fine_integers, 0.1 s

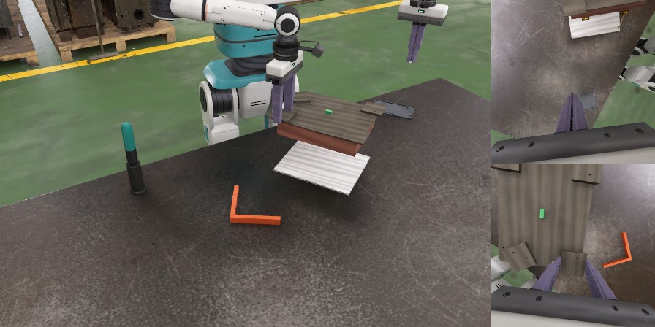R 476 -86 198, 0 0 -100, 64 -77 0, 58. L 399 390 263, 0 1 -100, -76 -65 0, 2. Base. Camera 1434 -548 802, -76 28 -59, 35 94 0
47578,-8620,19804,-29544,-10654,-81,5825,39923,39042,26299,-28412,13182,137,161,0,0,0

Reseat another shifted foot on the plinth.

47574,-8790,19640,-29552,-10673,-33,4832,39926,39034,26316,-28410,13182,135,9,-11,9,3
